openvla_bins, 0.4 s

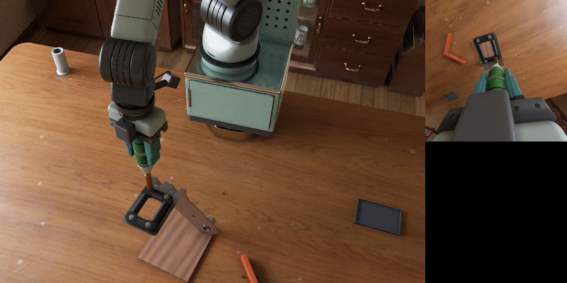R -135 22 861, -1 66 76, -86 -39 33, 38. Camera 1002, 1 -64 -77

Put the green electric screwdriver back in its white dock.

111 106 141 128 128 128 75
